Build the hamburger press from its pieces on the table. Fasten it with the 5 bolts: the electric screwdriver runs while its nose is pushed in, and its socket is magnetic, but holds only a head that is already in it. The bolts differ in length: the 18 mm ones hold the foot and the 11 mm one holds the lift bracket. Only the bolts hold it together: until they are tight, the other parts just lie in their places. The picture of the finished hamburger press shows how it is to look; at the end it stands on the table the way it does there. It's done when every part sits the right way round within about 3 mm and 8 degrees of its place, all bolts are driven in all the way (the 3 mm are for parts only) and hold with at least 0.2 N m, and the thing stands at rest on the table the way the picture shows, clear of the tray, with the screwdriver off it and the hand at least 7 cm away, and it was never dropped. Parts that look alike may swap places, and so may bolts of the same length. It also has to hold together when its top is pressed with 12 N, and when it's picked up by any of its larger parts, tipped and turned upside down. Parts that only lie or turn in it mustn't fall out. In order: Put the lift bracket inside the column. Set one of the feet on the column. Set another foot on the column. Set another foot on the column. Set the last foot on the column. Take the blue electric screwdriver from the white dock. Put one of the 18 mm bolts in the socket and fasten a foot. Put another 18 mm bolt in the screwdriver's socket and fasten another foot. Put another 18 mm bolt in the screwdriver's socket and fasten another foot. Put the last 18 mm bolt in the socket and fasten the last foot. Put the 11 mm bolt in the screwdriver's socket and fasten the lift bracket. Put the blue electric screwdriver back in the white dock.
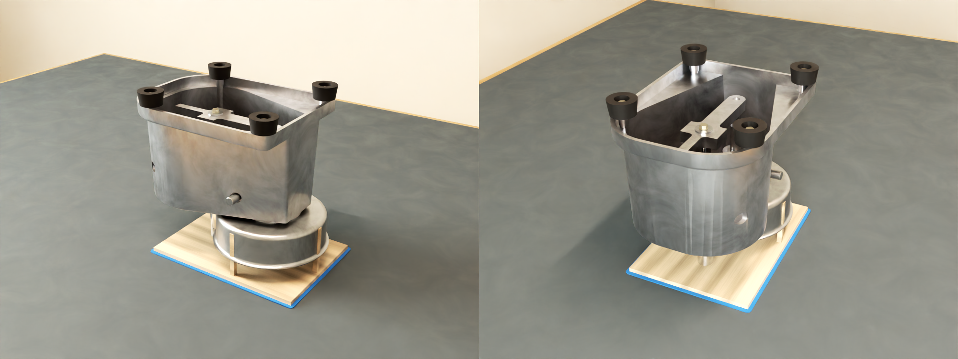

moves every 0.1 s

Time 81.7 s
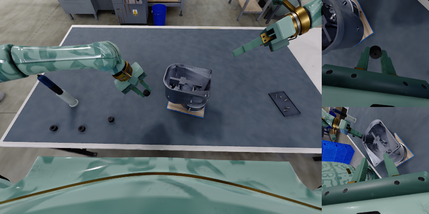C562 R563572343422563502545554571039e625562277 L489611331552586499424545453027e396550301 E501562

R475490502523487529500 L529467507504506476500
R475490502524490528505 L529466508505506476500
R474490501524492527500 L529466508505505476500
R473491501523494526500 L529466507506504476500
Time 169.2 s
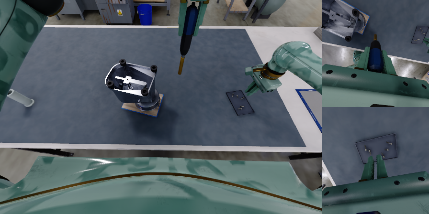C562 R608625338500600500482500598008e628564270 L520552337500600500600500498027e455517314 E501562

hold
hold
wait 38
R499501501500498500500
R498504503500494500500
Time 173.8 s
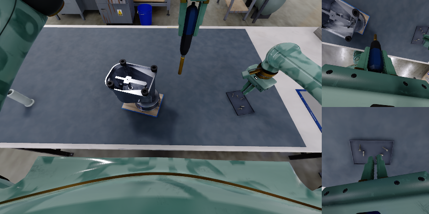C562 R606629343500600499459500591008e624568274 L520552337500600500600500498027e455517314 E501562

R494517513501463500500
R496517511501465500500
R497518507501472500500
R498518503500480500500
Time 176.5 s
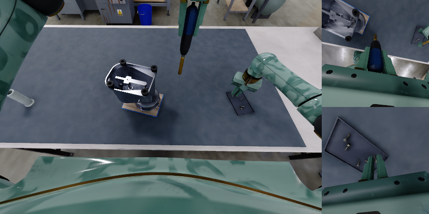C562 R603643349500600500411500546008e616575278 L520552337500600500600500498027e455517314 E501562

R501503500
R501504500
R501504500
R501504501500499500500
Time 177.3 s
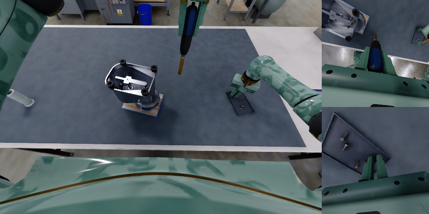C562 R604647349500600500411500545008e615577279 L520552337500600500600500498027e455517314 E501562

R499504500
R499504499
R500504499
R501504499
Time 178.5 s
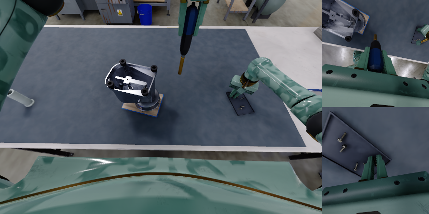C562 R604649350500600500411500545003e614578279 L520552337500600500600500498027e455517314 E501562

hold
hold
hold
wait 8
R501497499
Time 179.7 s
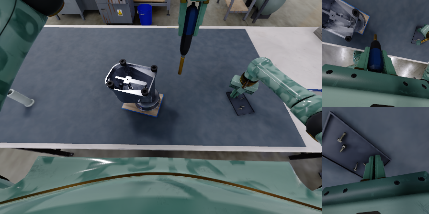C562 R604649350500600500411500545003e614578279 L520552337500600500600500498027e455517314 E501562

R501492499
R499484499500504502500
R497477499499512504500
R493473499498520507500
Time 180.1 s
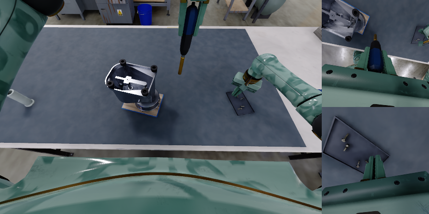C562 R604643349497600500415498552003e616575279 L520552337500600499600500498027e455517314 E501562

R488471499497528510500
R482471498495533511500
R479474497493536512500
R477478497491537513500
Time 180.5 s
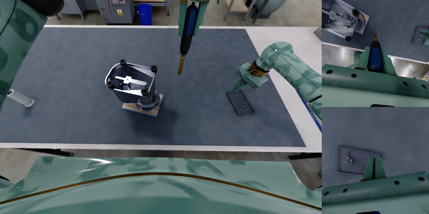C562 R597631348481598499449491586003e619571278 L520552337500600499600500498027e455517314 E501562

R477480497489537513500
R476483497487537512500
R475485496486537512500
R475486496484536513500
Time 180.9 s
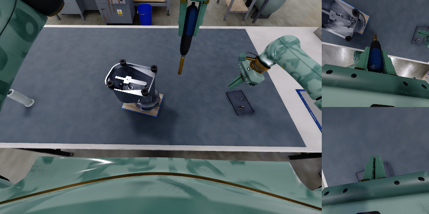C562 R587624347463593497504505600003e621569278 L520552337500600499600500498027e455517314 E501562

R475486496482536513500
R476486496479535512500
R476488496478534512500
R476489496476533513500
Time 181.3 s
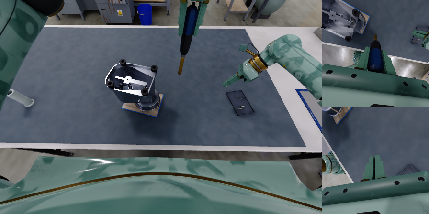C562 R576618345445583496550537578003e622567277 L520552337500600500600500498027e455517314 E501562

R476489496475531512500
R476489497473530512500
R475488497471529512500
R475488498470527511500
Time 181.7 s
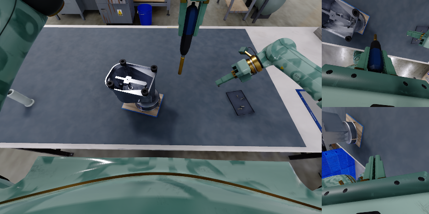C562 R565613344428570494566570527003e622567278 L520552337500600500600500498027e455517314 E501562

R474488497469526511500
R474489496468524511500
R474489496467522511500
R475488497466521511500
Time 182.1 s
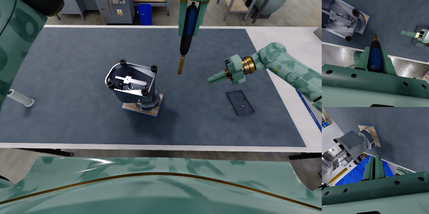C562 R554609343416554492553578467003e621568279 L520552337500600500600500498027e455517314 E501562

R474487496465519511500
R473488495464517511500e492515499
R472488496464515510500e486525497
R471489496465513510500e482528496
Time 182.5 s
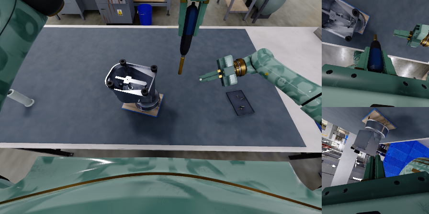C562 R544604342408537492530557424003e617574278 L520552337500600500600500498027e455517314 E501562

R469489496465511510500e480528497
R469491496467509509500e481524498
R470492497471506508500e483519500
R472493497479504506500
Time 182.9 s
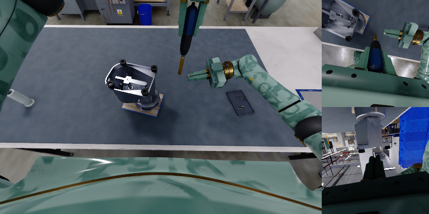C562 R530600341402520491512514402003e609584278 L520552337500600500600500498027e455517314 E501562

R476495498490502503500
R482496498497501501500
R487497498
R492499499
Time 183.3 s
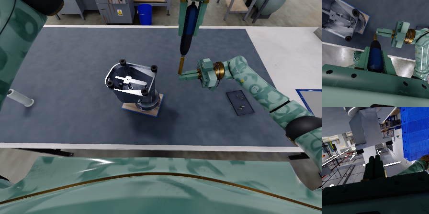C562 R520598340401514492508499400003e606586279 L520552337500600500600500498027e455517314 E501562

hold
hold
R500499499
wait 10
L500500500
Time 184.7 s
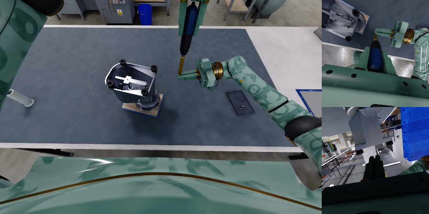C562 R519597340401514492508500400003e606586279 L520552337500600500600500498027e455517314 E501562

L500501501
L499502502
L499503503
L500503504
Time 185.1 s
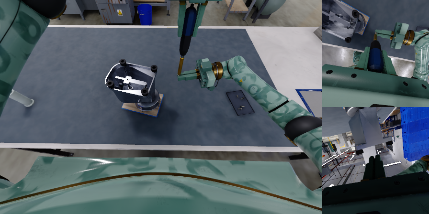C562 R519597340401514492508500400003e606586279 L520553338500600499600500498027e455518314 E501562

L500503505
L500503504
L500504501
L499503500500508500500
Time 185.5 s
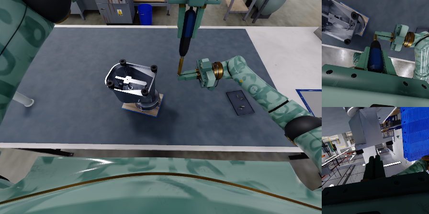C562 R519597340401514492508500400003e606586279 L520556340500600499600500497027e456520314 E501562

L498501500500523500500
L499500500500533500500
L501500499500536500500
L501500498500537500500e502505500
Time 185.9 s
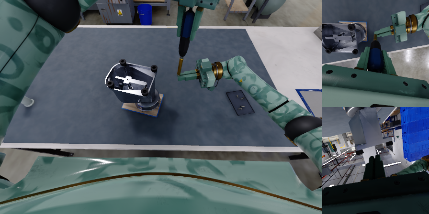C562 R519598340401515492509500400003e606586279 L520556340499600500586500450027e457524315 E501562

L501500498500537500500e500500500
L500500499500536500500e500500500
L501499500500536500500e500498499
L501499500500537500500e500498499
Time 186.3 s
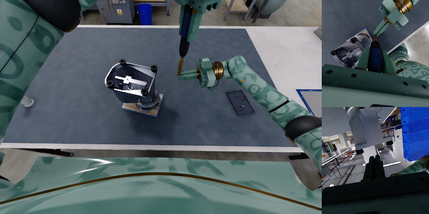C562 R519597340401514492508500400002e606586279 L521556340499600500547501412027e457524315 E501562

L499499500500537500500e499499500
L499498500500520500500
L499498500501490500500
L499498499501470500500
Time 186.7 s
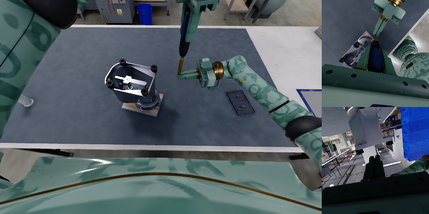C562 R519597339401514492508500400002e606586279 L520556340499600500537500407027e457523315 E501562

L499498499500463500500
L499498499500463500500
L500499499501463500500
L500499499501463501500
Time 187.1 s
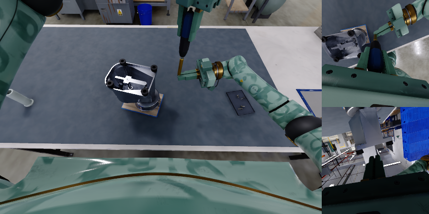C562 R519597339401514492509500400003e606586279 L520556340500600500581500442027e455517314 E501562

L500498500500464501500
L500498500500464500500
L500498499501464500500
L499498499501472500500
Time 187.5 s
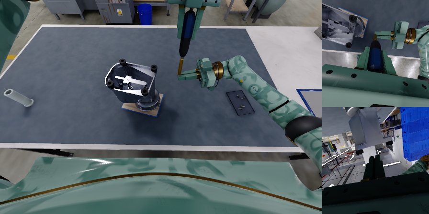C562 R519597340401514492508500400002e606586279 L520556340500600500600500492027e454512312 E501562

L499498499500487500500
hold
L500499500500500501500
hold
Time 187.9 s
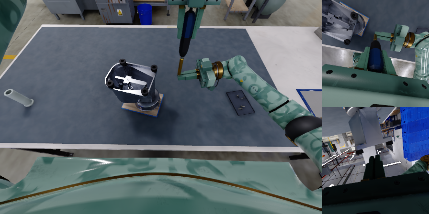C562 R519597339401514492508500400002e606586279 L520556340500600499600500498027e454510312 E501562

hold
L499498499
hold
hold
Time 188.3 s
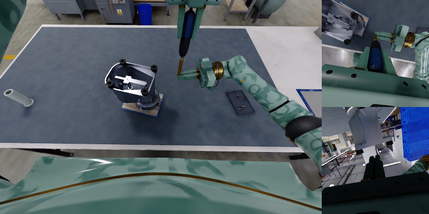C562 R519597339401514492508500400002e606586279 L520556340500600499600500498027e454510312 E501562

hold
hold
hold
hold
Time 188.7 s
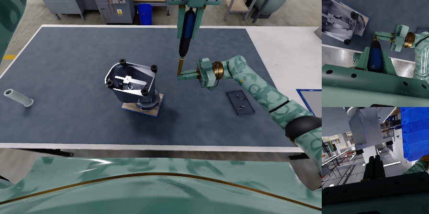C562 R519597339401514492508500400003e606586279 L520556340500600499600500498027e454510312 E501562

hold
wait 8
R500500499500500499514
R500500499500500499509
hold
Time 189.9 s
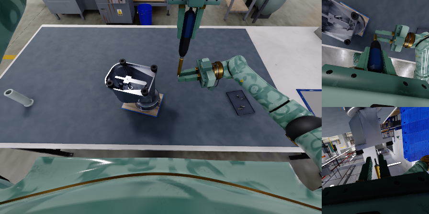C562 R519597339402515492508499400013e606586279 L520556340499600499600501498027e454510312 E501562

L500498500
hold
hold
hold
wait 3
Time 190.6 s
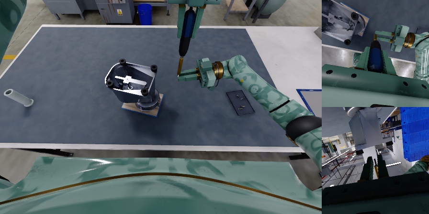C562 R519597339402515492508500400012e606585279 L520555340499600499600501498027e455510312 E501562

hold
hold
hold
hold
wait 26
